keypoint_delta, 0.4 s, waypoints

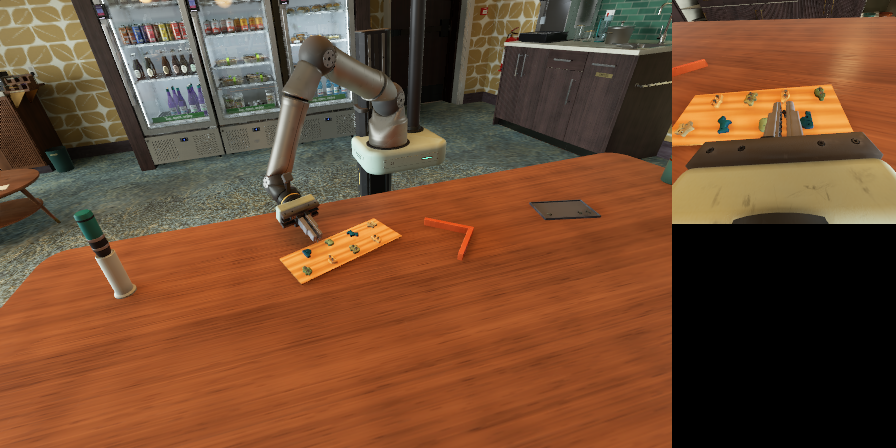R -90 474 720, 52 34 -78, -83 0 -56, 6. Base. Camera 522, -4 53 85, 100 8 0

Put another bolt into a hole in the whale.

R499501500495501496503501501 B500500500
